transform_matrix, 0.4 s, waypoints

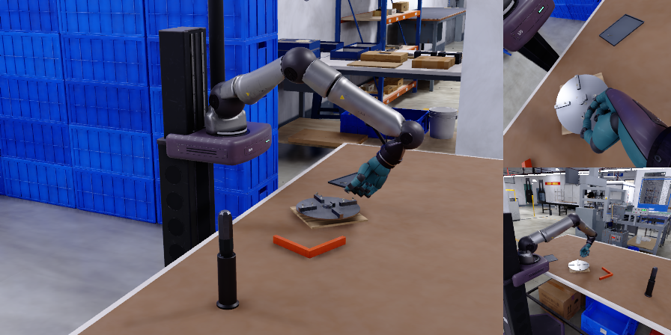R 505 -144 84, -53 -60 -60, -34 80 -49, 0, tips 18 40 106, 19 53 108, 7 43 71, -10 41 63, -21 40 57. Base. Camera 1057 -1810 682, -43 86 -29, 89 45 -1
matrix: -0.778 -0.343 -0.526 0.505 0.054 0.799 -0.599 -0.144 0.626 -0.495 -0.603 0.084; gripper: 0.000; thumb: 0.018 0.040 0.106; index: 0.019 0.053 0.108; middle: 0.007 0.043 0.071; ring: -0.010 0.041 0.063; little: -0.021 0.040 0.057
base: 0.000 0.000 0.000

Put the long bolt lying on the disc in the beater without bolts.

matrix: -0.740 -0.241 -0.628 0.501 0.344 0.666 -0.662 -0.146 0.578 -0.706 -0.410 0.089; gripper: 0.001; thumb: 0.018 0.041 0.105; index: 0.019 0.051 0.107; ring: -0.010 0.041 0.062
